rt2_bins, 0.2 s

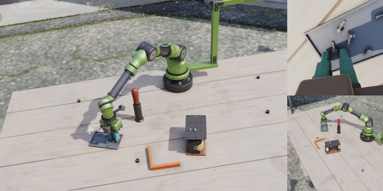R 365 -382 23, -5 3 -100, -59 -81 0, 18. Camera 1516 -245 1210, -77 2 -64, 11 99 -11

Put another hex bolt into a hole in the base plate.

0 128 128 125 128 128 128 206
